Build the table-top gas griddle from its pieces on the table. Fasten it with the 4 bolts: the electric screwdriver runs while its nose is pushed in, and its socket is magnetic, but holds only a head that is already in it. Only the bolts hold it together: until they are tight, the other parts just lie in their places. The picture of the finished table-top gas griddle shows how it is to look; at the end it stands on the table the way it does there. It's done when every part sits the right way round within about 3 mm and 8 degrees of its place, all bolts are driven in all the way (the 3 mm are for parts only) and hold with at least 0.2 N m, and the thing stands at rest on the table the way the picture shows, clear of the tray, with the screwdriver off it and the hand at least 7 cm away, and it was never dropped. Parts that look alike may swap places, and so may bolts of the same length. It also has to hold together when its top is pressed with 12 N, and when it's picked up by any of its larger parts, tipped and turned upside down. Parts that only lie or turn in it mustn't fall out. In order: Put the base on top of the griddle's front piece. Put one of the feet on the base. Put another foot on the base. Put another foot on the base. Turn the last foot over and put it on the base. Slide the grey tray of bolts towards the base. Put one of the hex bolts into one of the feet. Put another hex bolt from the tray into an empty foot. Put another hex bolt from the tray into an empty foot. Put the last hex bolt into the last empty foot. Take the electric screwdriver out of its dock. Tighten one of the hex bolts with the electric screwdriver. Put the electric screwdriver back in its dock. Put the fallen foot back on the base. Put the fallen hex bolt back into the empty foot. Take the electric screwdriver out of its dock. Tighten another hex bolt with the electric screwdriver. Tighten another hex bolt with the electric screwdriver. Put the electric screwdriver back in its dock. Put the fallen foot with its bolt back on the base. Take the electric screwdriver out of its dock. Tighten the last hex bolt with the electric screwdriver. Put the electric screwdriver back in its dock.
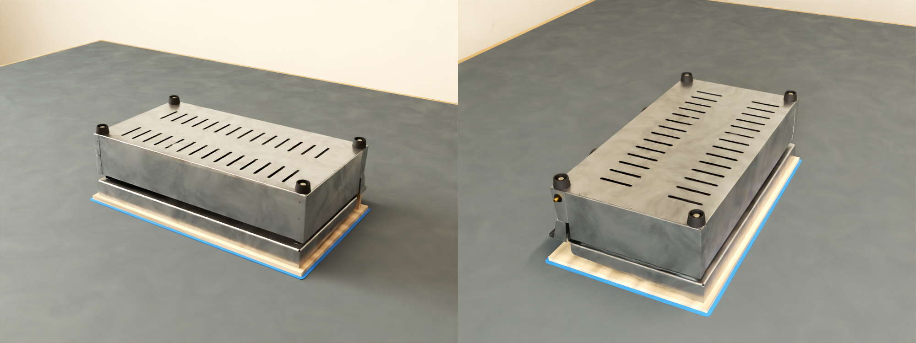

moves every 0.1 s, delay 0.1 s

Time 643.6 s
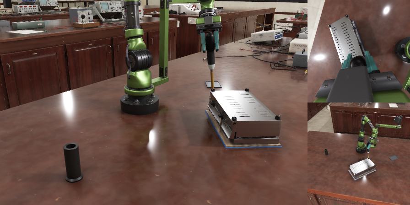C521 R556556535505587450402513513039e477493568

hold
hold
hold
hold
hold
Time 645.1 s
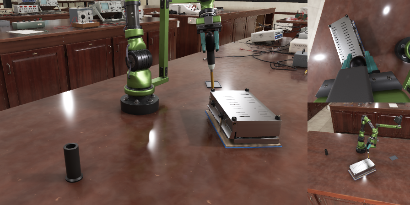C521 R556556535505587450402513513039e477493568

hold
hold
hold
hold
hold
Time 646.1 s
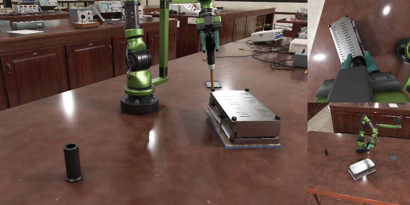C521 R556556535505587450402513513039e477493568

hold
hold
hold
hold
hold
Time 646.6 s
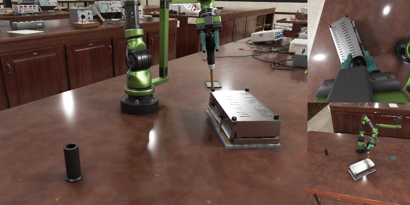C521 R556556535505587450402513513039e477493568

hold
hold
hold
hold
hold
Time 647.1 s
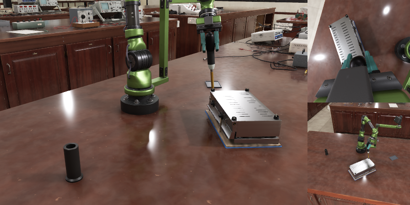C521 R556556535505587450402513513039e477493568

hold
hold
hold
hold
hold
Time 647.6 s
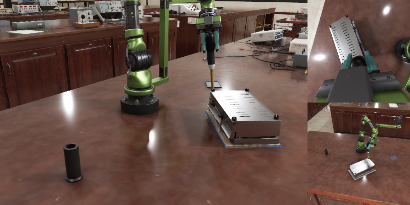C521 R556556535505587450402513513039e477493568

hold
hold
hold
hold
hold
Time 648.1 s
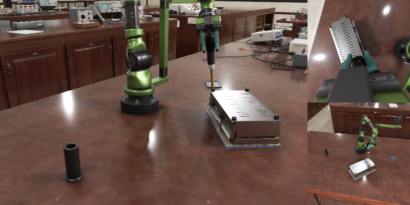C521 R556556535505587450402513513039e477493568

hold
hold
hold
hold
hold
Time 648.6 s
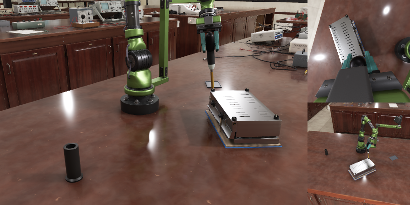C521 R556556535505587450402513513039e477493568

hold
hold
hold
hold
hold
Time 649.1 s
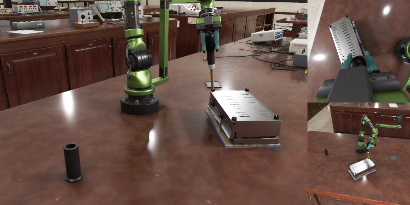C521 R556556535505587450402513513039e477493568

R500502500
hold
R500503500
hold
hold
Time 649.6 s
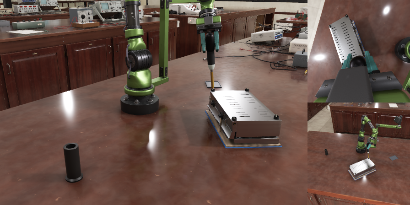C521 R556556535505587450402513513039e477492568

hold
hold
R501502501501500500500
hold
R500502501
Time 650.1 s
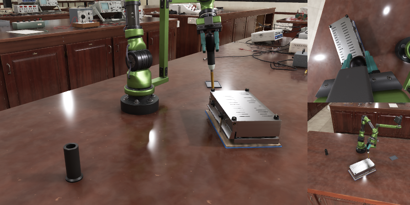C521 R556556535505586450402513513039e477492568

R499502501
R498502501e499501505
R498502500
hold
R500503499
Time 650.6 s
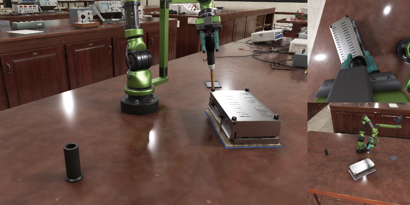C521 R556556535506586450402514513039e476493569

hold
R501502500
hold
R501502501
hold
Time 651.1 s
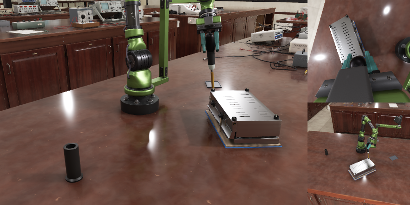C521 R556556535506586450402514513039e477493569

R499502501
hold
hold
R499502500
hold
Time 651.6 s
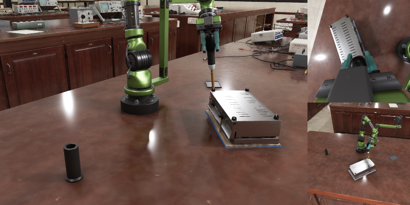C521 R556556535506586450402514513039e476493569

hold
hold
hold
hold
hold
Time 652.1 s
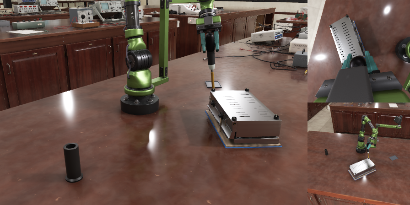C521 R556556535506586450402514513039e476493569

hold
hold
hold
hold
hold
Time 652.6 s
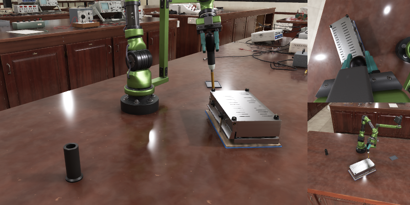C521 R556556535506586450402514513039e476493569

hold
hold
hold
hold
hold
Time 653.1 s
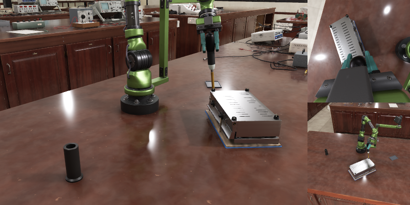C521 R556556535506586450402514513039e476493569

hold
hold
hold
hold
hold
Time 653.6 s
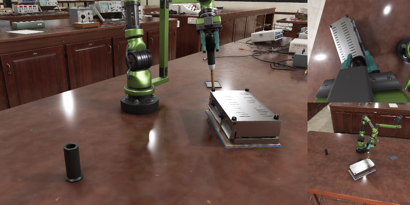C521 R556556535506586450402514513039e476493569

hold
hold
hold
hold
hold
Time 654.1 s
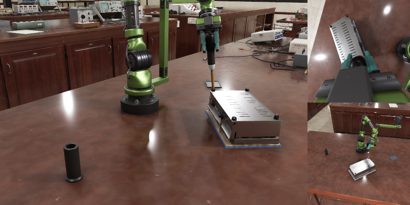C521 R556556535506586450402514513039e476493569

hold
hold
hold
hold
hold
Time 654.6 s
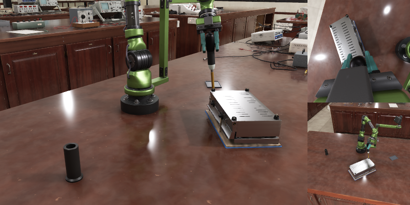C521 R556556535506586450402514513039e476493569

hold
hold
hold
hold
hold
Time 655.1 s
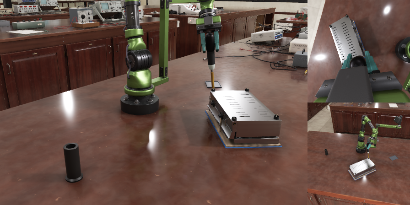C521 R556556535506586450402514513039e476493569

hold
hold
hold
hold
hold
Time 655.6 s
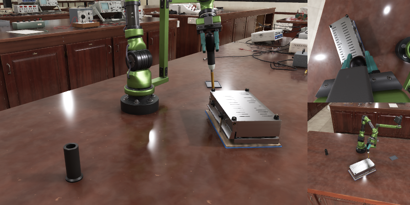C521 R556556535506586450402514513039e476493569

hold
hold
hold
hold
hold
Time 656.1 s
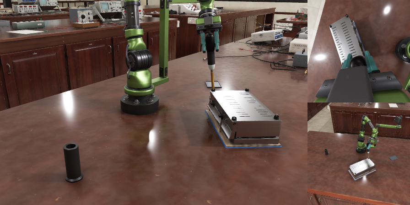C521 R556556535506586450402514513039e476493569

hold
hold
hold
hold
hold
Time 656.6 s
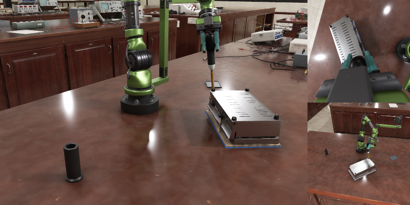C521 R556556535506586450402514513039e476493569

hold
hold
hold
hold
hold
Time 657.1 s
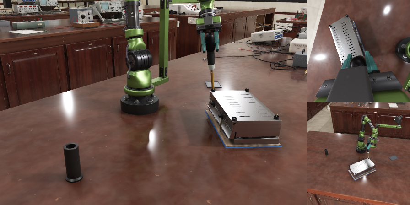C521 R556556535506586450402514513039e476493569

hold
hold
hold
hold
hold
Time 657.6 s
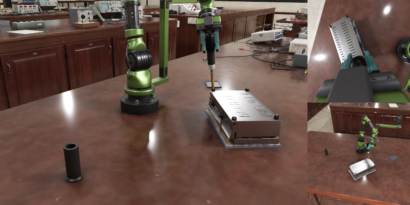C521 R556556535506587450402514513039e476493569

R500501500
R500500500
R500500500
R500499500
R500498500
